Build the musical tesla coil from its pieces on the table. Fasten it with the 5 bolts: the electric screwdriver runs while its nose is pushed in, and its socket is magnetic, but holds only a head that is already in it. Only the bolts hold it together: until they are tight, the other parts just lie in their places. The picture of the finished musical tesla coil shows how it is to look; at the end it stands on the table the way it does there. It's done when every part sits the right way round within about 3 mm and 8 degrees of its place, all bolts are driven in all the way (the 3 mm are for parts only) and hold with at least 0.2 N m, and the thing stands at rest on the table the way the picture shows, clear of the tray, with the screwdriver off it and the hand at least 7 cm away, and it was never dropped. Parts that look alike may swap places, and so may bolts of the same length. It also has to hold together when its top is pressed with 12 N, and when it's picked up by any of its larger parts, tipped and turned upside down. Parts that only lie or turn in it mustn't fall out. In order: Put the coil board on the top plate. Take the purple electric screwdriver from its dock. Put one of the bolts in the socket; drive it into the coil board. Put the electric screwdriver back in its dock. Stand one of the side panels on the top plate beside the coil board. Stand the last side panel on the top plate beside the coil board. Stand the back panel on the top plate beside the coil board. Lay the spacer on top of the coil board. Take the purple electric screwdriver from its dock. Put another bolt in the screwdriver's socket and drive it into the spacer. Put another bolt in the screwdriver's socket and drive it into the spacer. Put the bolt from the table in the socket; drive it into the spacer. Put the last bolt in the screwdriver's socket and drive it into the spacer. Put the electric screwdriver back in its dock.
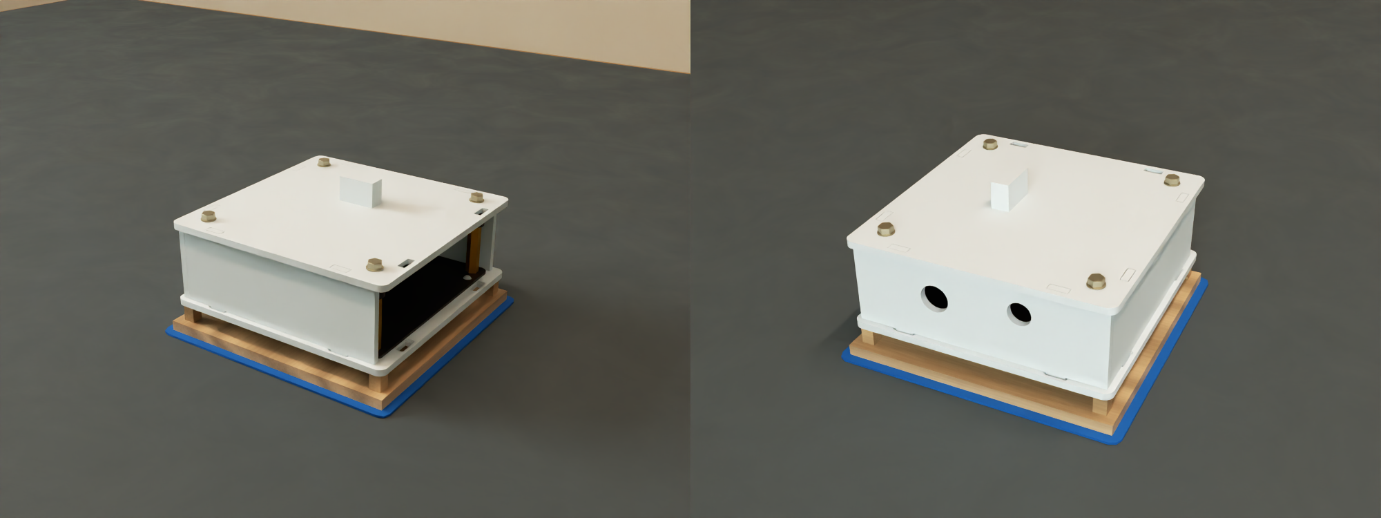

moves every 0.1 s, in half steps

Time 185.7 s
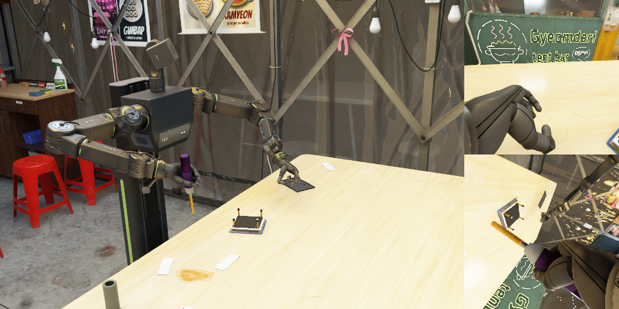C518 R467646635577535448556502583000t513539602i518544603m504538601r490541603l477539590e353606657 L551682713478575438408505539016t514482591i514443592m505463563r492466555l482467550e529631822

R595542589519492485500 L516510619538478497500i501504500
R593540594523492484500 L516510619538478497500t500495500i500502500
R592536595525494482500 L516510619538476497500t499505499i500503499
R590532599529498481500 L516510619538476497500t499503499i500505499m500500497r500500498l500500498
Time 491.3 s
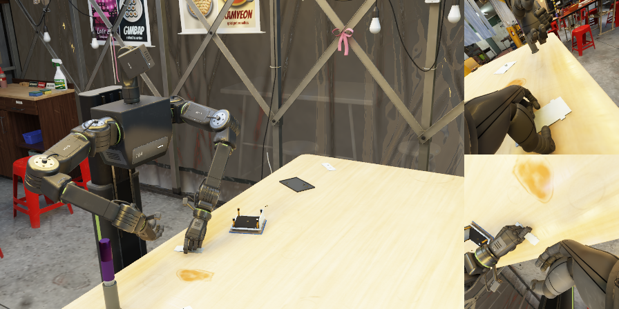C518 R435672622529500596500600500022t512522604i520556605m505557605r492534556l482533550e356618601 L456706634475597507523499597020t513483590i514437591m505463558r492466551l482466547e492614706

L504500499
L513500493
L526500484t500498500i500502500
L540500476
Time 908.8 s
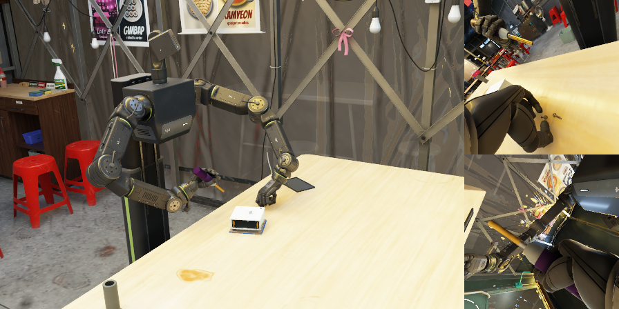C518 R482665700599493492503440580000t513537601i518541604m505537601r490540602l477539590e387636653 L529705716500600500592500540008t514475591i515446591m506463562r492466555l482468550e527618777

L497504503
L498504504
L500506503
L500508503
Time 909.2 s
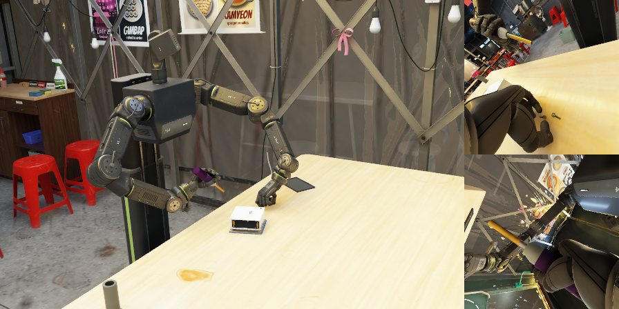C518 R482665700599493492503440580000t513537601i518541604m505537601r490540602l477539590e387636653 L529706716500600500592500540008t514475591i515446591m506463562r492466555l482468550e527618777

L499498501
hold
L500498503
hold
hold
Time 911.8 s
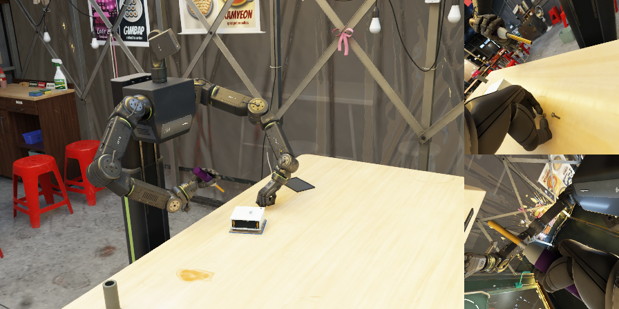C518 R482665699599493491503440580000t513537601i518541604m505537601r490540602l477539590e387636653 L529706716500600500592500540003t515472590i515449591m505464562r492466555l482467550e527620778

Ll501500498
Lm500500497r500500498
Lt500503502i500498502m500500502r500500502l500500502
Lt500503502m500500502r500500502l500500502
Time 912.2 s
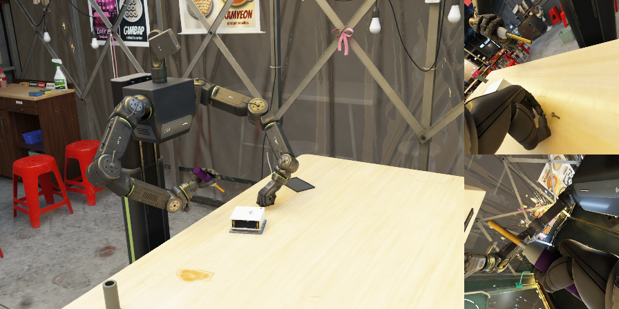C518 R482665700599493492503440580000t513537601i518541604m505537601r490540602l477539590e387636653 L529706716500600500592500540000t515469589i516452590m505464560r492467554l482467549e527620778

Li499497502
Li499497502m500500502r500500501
Lt500499500i500500501
Lt500496499i500503500m500500499r500499499l500500499
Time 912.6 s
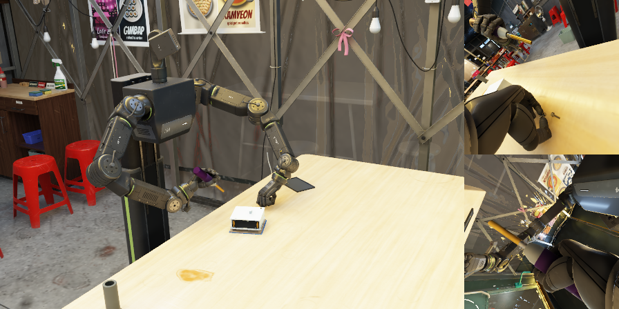C518 R482665700599493492503440580000t513537601i518541604m505537601r490540602l477539590e387636653 L530706716500600500592500540000t515470590i516451591m505464562r492467555l482467550e527620778

Li500503499m500500497r500500497l500500498
Lt500496499i500503499
Lt500502501i500499501m500500502r500500501l500500501
L499500501m500500502r500500502
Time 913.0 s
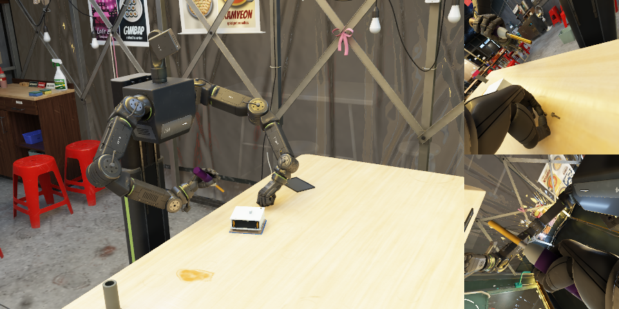C518 R482665700599493491503440580000t513537601i518541604m505537601r490540602l477539590e387636653 L529706716500600500592500540000t515467590i516454590m505464560r492466554l482467549e527620778

Li499497502
Li499497502m500499501
hold
Lt500501501i499497503
Lm500500501e498514504
Lt500496501i500502502
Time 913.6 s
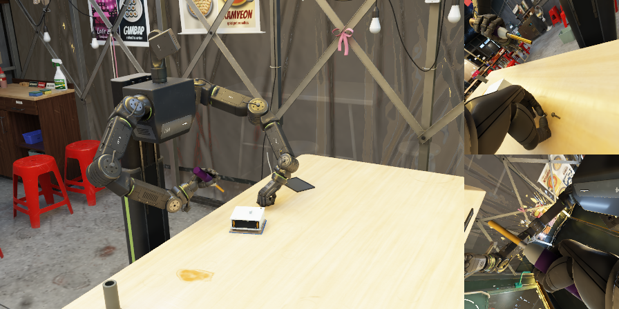C518 R482665700599493492503440580000t513537601i518541604m505537601r490540602l477539590e387636653 L529706716500600500592500540000t515469590i516453591m505463562r492466555l482467550e527620778

Li500504500
Lt500495500
Lt500500499i500501500
Lt500498498i500503499m500500499r500500499l500500499
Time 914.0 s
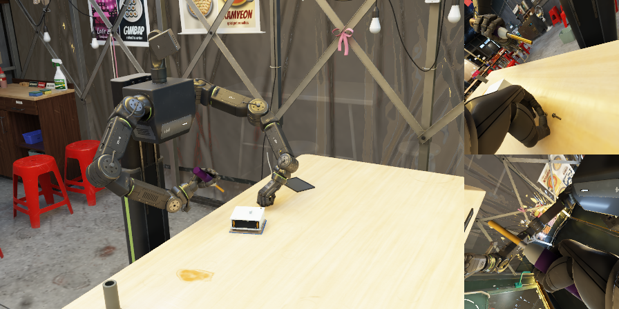C518 R482665700599493491503440580000t513537601i518541604m505537601r490540602l477539590e387636653 L529706716500600500592500540000t515466591i516455591m505464562r492466555l482467550e527621779

Lt501497498i501504498m500500497r500500497l501500498
hold
L501500504m500500497l501500498
Lt500496498m500500497r500500498l500500498
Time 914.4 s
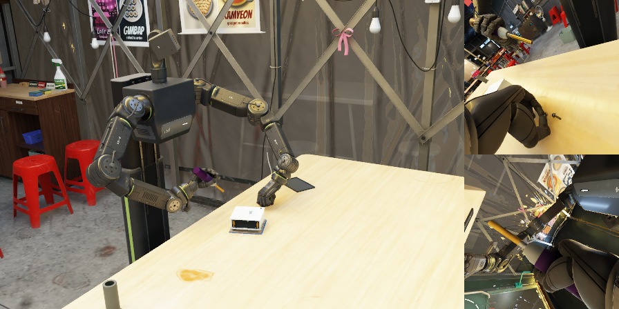C518 R482665699599493491503440580000t513537601i518541604m505537601r490540602l477539590e387636653 L529706716500600500592500540000t515467590i516455591m505464559r492466552l483467548e527621779

Lr500500498l500500498
Lm500500497r500500498l500500498
Lr500499498
L500498503m500500498l500499499
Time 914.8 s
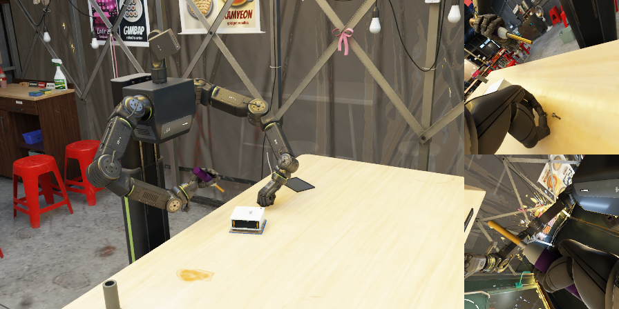C518 R482665699599493492503440580000t513537601i518541604m505537601r490540602l477539590e387636653 L529706716500600500592500540000t515466590i516455591m506463556r492466550l482467545e527621779

L500492503m500499498l500499499
L500482503r499499499
L500472503l500499499
L497470503
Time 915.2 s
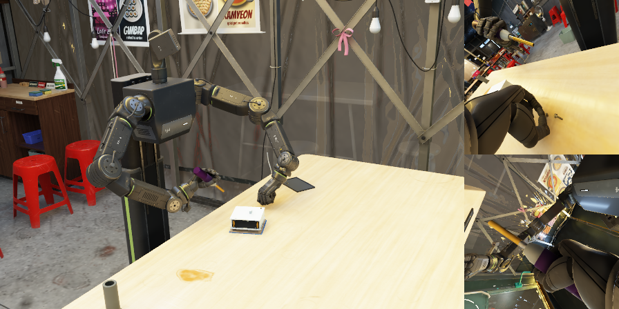C518 R482665700599493492503440580000t513537601i518541604m505537601r490540602l477539590e387636653 L530704716500600500592500540000t514466590i516455591m506463554r492465549l482466545e528620780

L497474503r500499499
Lt501497499
hold
hold
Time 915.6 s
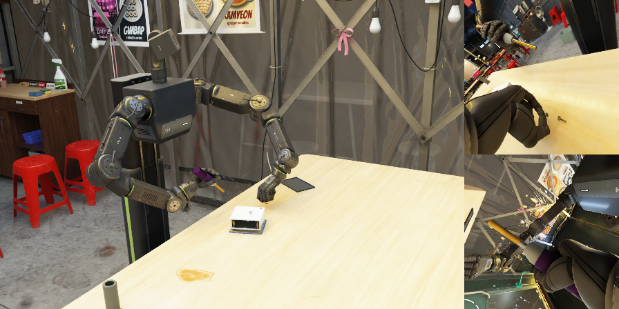C518 R482665700599493492503440580000t513537601i518541604m505537601r490540602l477539590e387636653 L529701716500600500592500540000t515466590i516455591m506462554r492464548l482466544e529617781

hold
hold
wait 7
L500496503500498500500
R501498501 L501496504500494503500
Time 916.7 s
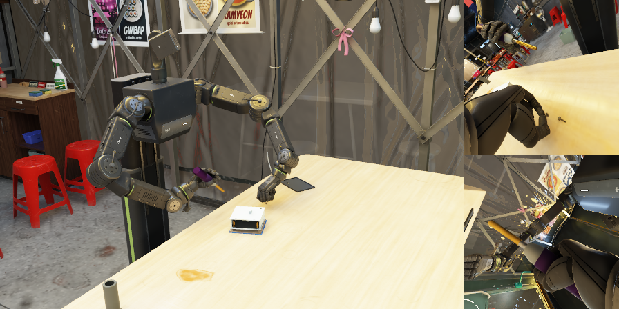C518 R482665700599493492503440580000t513537601i518541604m505537601r490540602l477539590e387636653 L529701716500600500591500541000t515466590i516455592m506462554r492464548l482466544e529617781

R504496502501502501500 L501494507500486508500
R508496503501502504500 L504494510501476516500
R511496503501504504500 L504494513502468520500
R514494503503504506500 L505492514502462523500
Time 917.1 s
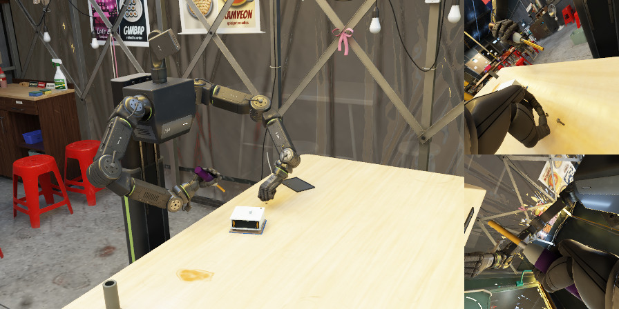C518 R484665699599495490505440580000t513537601i518541604m505537601r490540602l477539590e387636653 L530700717492600500585507552000t515466590i516455592m506462554r492464548l482466544e529618783

R517494503503506506500 L507492516502460523500
R520494503504506507500 L507490516501458524500
R524494502505508509500 L505490517501456524500
R527492502505508509500 L505490517501456524500
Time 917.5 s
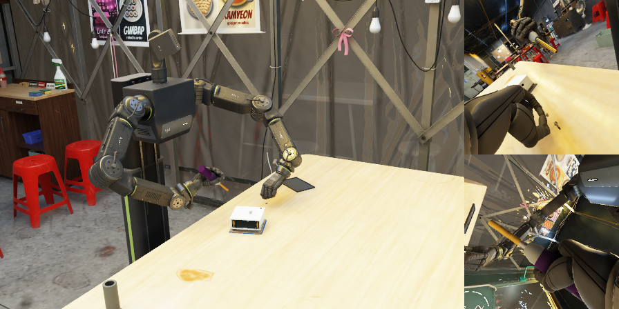C518 R487665699599499486510438578000t513537601i518541604m505537601r490540602l477539590e388637653 L531699719479598498569516570000t515466590i516455592m506462554r492464548l482466544e531620790

R530490502507510510500 L505492517502456526500
R534488501507510510500 L505492517502456526500t501498499
R534488501507512510500 L504492519502458526500
R534490501507512510500 L504492519501458524500
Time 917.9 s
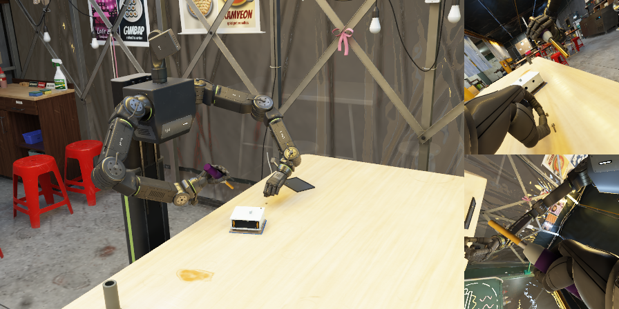C518 R493663699598504481517436575000t513538601i518541604m505537601r490540602l477539590e390639654 L531697722467594493548523585000t515466590i516455591m506462554r492464548l482466544e532621797

R534490501507512510500 L504492519501458524500
R534492501508510512500 L505492517502456526500
R534492501508510512500 L505492517502456526500
R535492500507510510500 L506492519502456526500
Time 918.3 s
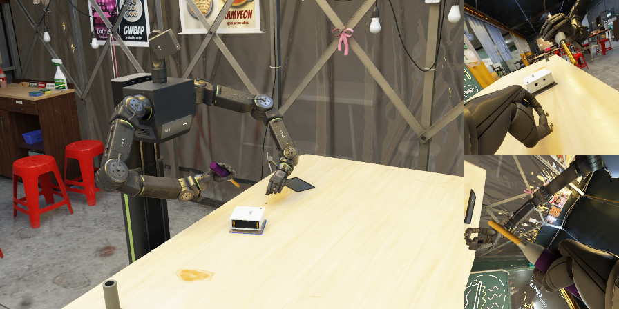C518 R499663699596510476525434571000t513538601i518541604m505537601r490540602l477539590e393641655 L532696724457589485523527593000t515466590i516456591m506463554r492464548l482466544e532622805

R533490500507512510500 L506492519501458524500
R531490498507512510500 L505492517501458524500
R531490501505510511500 L505492517501458524500
R532490502508510512500 L502494517502456526500
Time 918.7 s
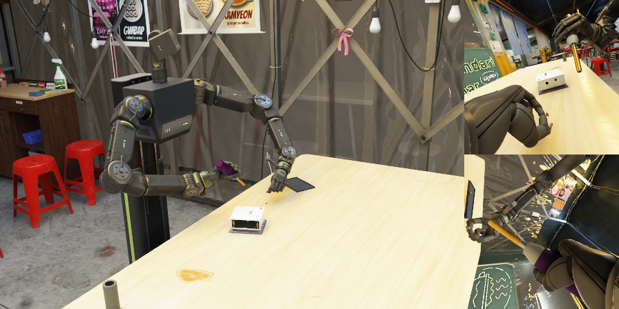C518 R504662698594516470533433567000t513538601i518541604m505537601r490540602l477539590e395644656 L533695726451583475497527596000t515466590i516456591m506463554r492464548l482466544e532623813

R534490501508510512500 L504494519502456526500
R534490501508512512500 L501494518502458526500
R533490500507512510500 L502494517503458524500
R535490500507512510500 L502494517502458523500
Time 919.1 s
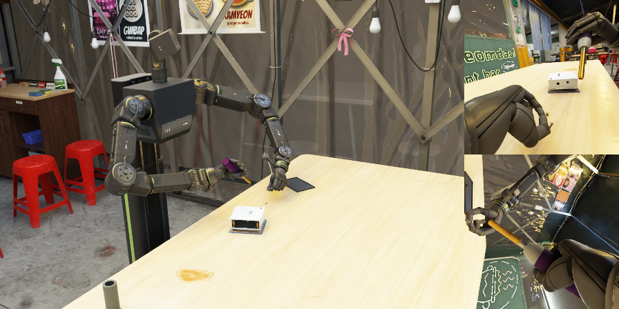C518 R510661698591523465540432561000t513538601i518541604m505537601r490540602l477539590e399646658 L533694728447577464471524593000t515466590i516456591m506463554r492464548l482466544e530623821

R535490500507510510500 L501494518501458524500t500498499
R533490500507510510500 L502492520501456524500i501504497
R530490500507510510500 L502492520502456526500
R528490501507510510500 L502492517502456526500
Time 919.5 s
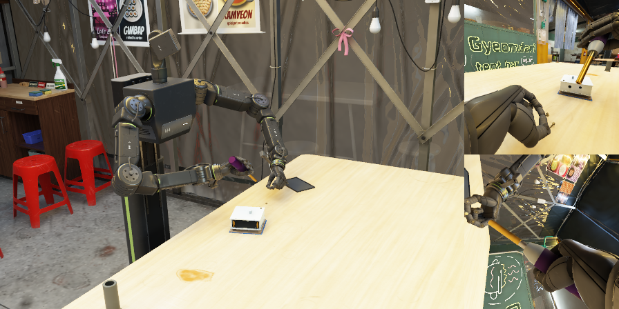C518 R515660697588529461547432556000t513538601i518541604m505537601r490540602l477539590e404648659 L534693731447570452447517583000t515466590i517456591m506463554r492464548l482466544e528625828

R524492499505508509500 L502492517502458526500
R521492499504506507500 L499492517501458524500
R517494498504506507500 L499492517502458523500
R514494500 L498492516502460523500
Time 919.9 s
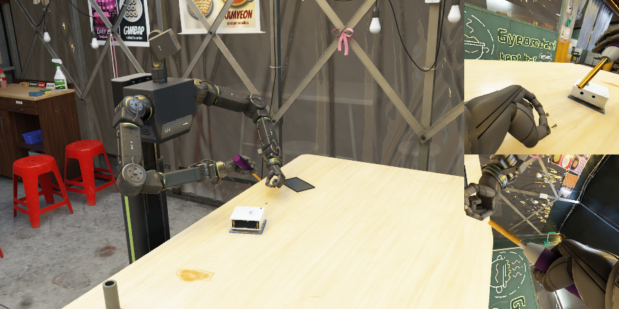C518 R519659697585533459552433553000t513538601i518541604m505537601r490540602l477539590e408648660 L535692733451564441428508569000t515466590i517456591m506463554r492464548l482466544e525627835

R510494502501504504500 L498492513502464520500
R506496500 L498494510501472516500
R503496500501502501500 L498496507501482510500
L498498504500490506500
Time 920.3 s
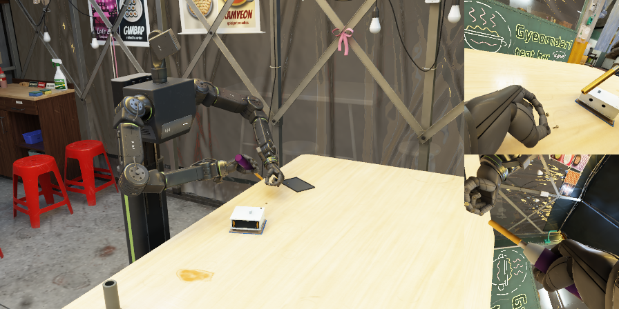C518 R521659697584534458553433552000t513538601i518541604m505537601r490540602l477539590e409648660 L535691735455560434418501557000t515466590i517456591m506463554r492464548l482466544e521630840

hold
hold
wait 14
R499500501
R501502504499498499500
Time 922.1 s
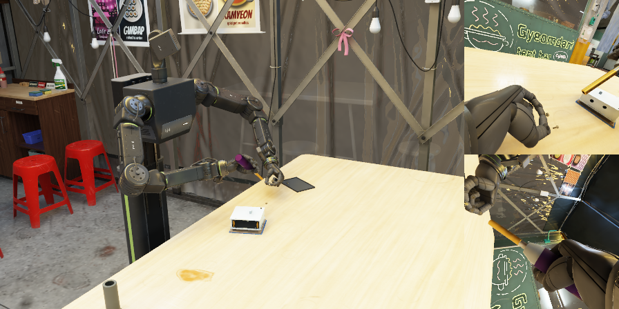C518 R521659697584535458553433552000t513538601i518541604m505537601r490540602l477539590e410649660 L535691735455560434417500556000t515466590i517456591m506463554r492464548l482466544e521630841

R505506511497494494500
R509510519492488488500e511510509 L497498500
R512516524489484485500
R515520530488480481500
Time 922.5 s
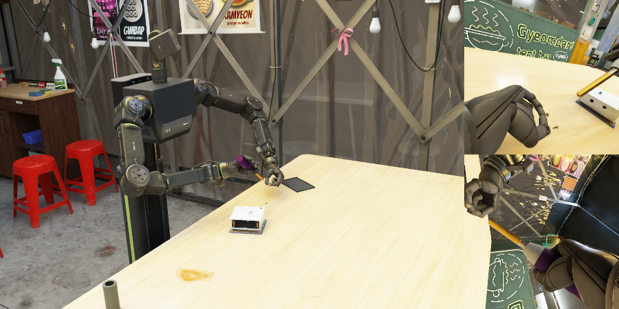C518 R522660699587529461547432556000t513538601i518541604m505537601r490540602l477539590e411650662 L535691735455560434417500556000t515466590i517456591m506463554r492464548l482466544e521630841

R516522534487478480500
R517524536485476478500
R517524536484478480500
R517520533485478481500
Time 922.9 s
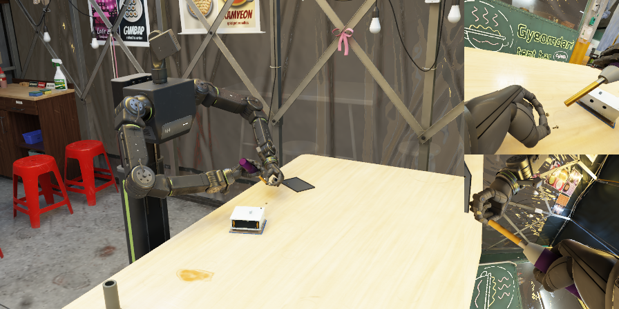C518 R526664705594515470532433566000t513538601i518541604m505537601r490540602l477539590e415652664 L535691735455560434417500556000t515466590i517456591m506463554r492464548l482466544e521630841

R515516530486480483500 L497500500
R511512523491484487500
R505506514495490491500 L496500498
hold
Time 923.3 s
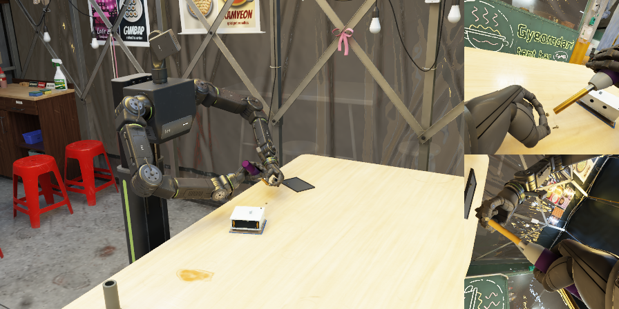C518 R528666709597506478520435573000t513538601i518541604m505537601r490540602l477539590e420651665 L535691734455560434417500556000t515466590i517456591m506463554r492464548l482466544e521631841

R499500501499498499500 L497498500
hold
hold
hold
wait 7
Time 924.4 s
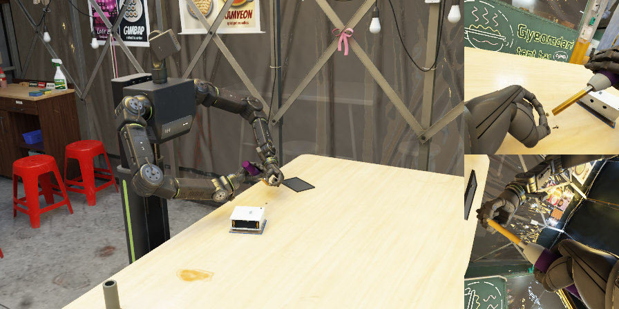C518 R528666710598505479519435574000t513538601i518541604m505537601r490540602l477539590e421651665 L535691734455560434417500556000t515466590i517456591m506463554r492464548l482466544e521631841

L496500498
hold
L493500498
L492498497
L492496497
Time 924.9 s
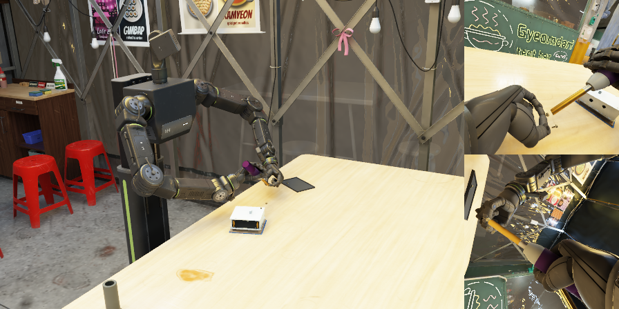C518 R528666710598505479519435574000t513538601i518541604m505537601r490540602l477539590e421651665 L534691734455560434417500556000t515466590i517456591m506463554r492464548l482466544e520631841

L493496496
hold
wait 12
L497498500
L496496498
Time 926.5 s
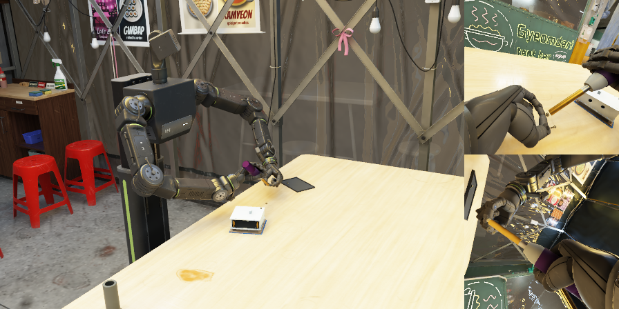C518 R528666710598505479519435574000t513538601i518541604m505537601r490540602l477539590e421651665 L534691734455560434417500556000t515466590i517456591m506463554r492464548l482466544e520631841

L497496497
L497496497
L497496497
L496494496
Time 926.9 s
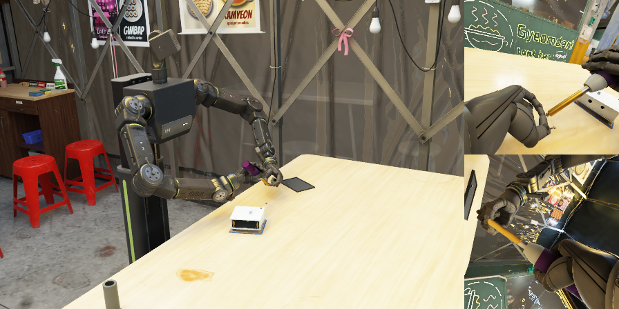C518 R528666710598505479519435574000t513538601i518541604m505537601r490540602l477539590e421651665 L534690733455560434417500556000t515466590i517456591m506463554r492464548l482466544e521631840

hold
L494494497
hold
hold
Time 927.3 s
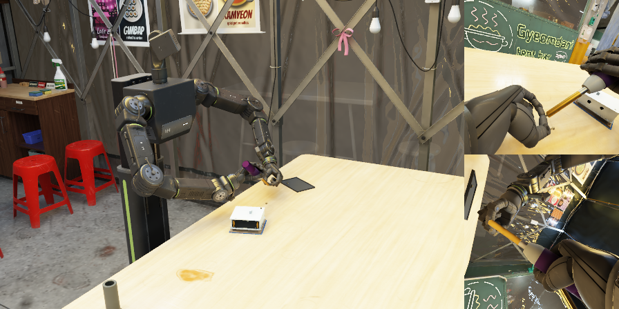C518 R528666710598505479519435574000t513538601i518541604m505537601r490540602l477539590e421651666 L534690733455560434417500556000t515466590i517456591m506463554r492464548l482466544e521631840

Lt501497499i500503498
hold
hold
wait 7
R496496498
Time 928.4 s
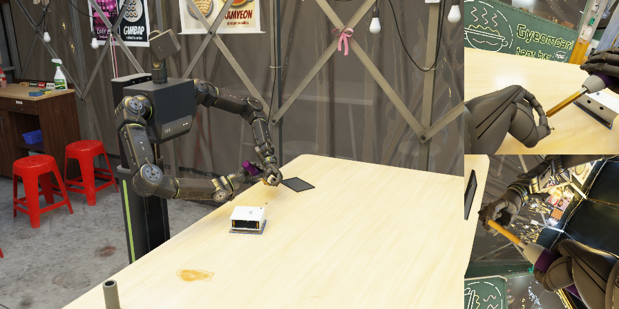C518 R528666710598505479519435574000t513538601i518541604m505537601r490540602l477539590e421651665 L534690733455560434417500556000t516466590i516456591m506463554r492464548l482466544e521631840

R496494496
R493490493
R491484487
R486480483
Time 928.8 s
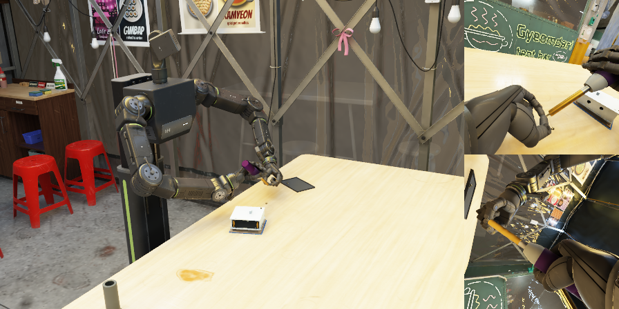C518 R528665708598505479519435574000t513538601i518541604m505537601r490540602l477539590e420651665 L534690733455560434417500556000t516466591i516456591m506463554r492464548l482466544e521631840

R485476478
R485478481 L497500500t499496498
R488482484 Li500502499
hold
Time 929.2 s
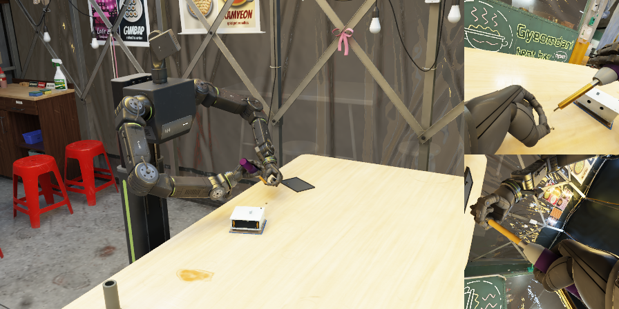C518 R526662705598505479519435573000t513538601i518541604m505537601r490540602l477539590e417649662 L534690733455560434417500556000t515465590i516457590m506463554r492464548l482466544e521631840

Li500503499
R496496498
hold
hold
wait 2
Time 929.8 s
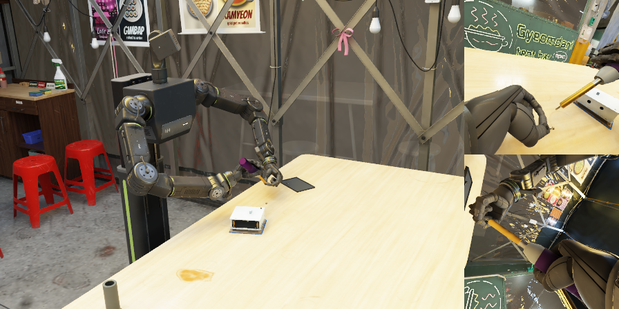C518 R526662705598505479519435574000t513538601i518541604m505537601r490540602l477539590e417648662 L534690733455560434417500556000t515465590i516457591m506463554r492464548l482466544e521631840

hold
hold
hold
hold
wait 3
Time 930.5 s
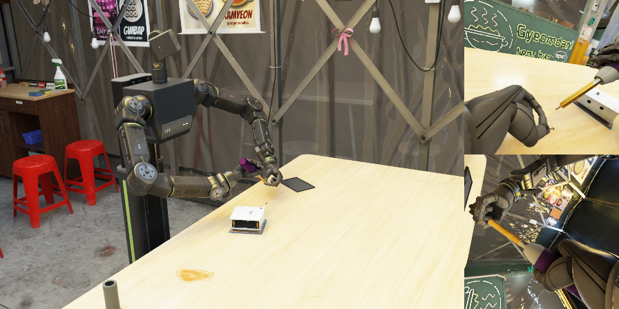C518 R526662705598505479519435574000t513538601i518541604m505537601r490540602l477539590e417648662 L534690733455560434417500556000t515465590i516457591m506463554r492464548l482466544e521631840

hold
Rl498499500
hold
hold
hold
hold
hold
Rl499498499
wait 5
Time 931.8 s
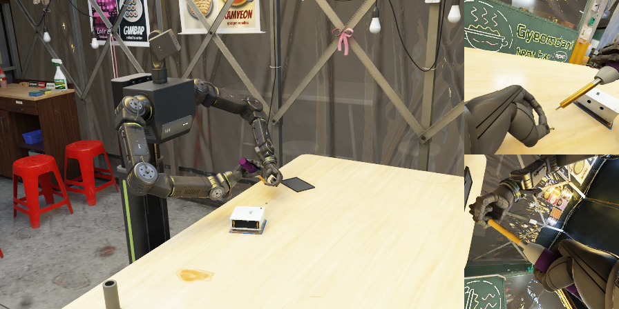C518 R526662705598505479519435574000t513538601i518541604m505537601r490540602l477539590e417648662 L534690733455560434417500556000t515465590i516457591m506463554r492464548l482466544e521631840

hold
hold
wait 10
Rl499499500
hold
